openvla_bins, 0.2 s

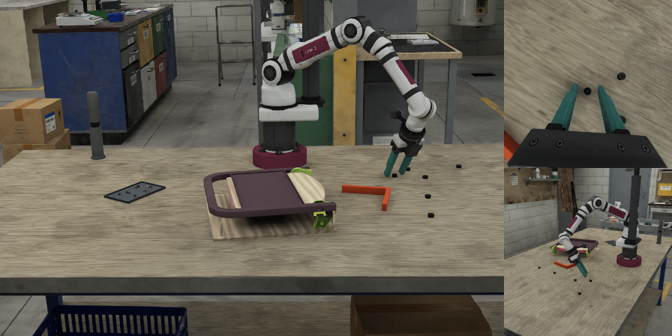R 415 9 2024, -15 69 70, 93 -13 33, 38. Camera 635, -3 -96 -29

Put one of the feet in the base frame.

128 128 128 128 128 128 44
